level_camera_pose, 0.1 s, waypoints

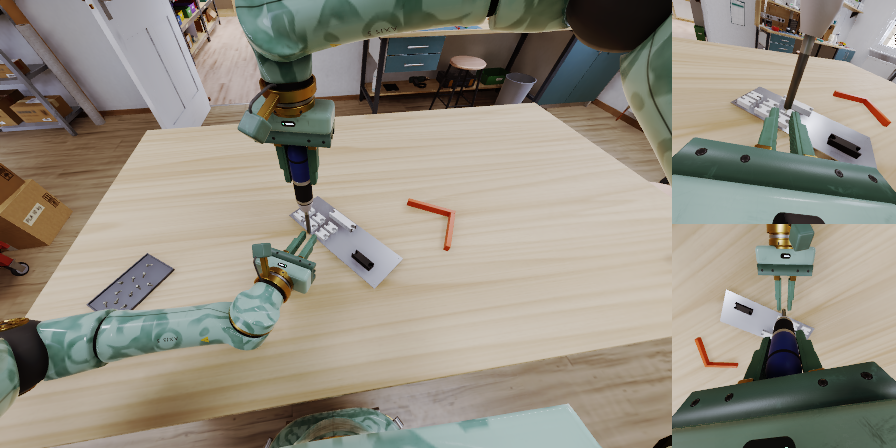R -60 269 326, 0 100 1, -99 0 13, 33. L -65 446 317, 36 20 91, 93 0 -37, 16. Base. Camera 520, 0 78 63, 100 0 0
R485567332500600501401500513033 L484612329536520591593500463016 B500500500

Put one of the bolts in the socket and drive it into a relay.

R485567331500600501401500513023 L484612329536520591593500464013 B500501500
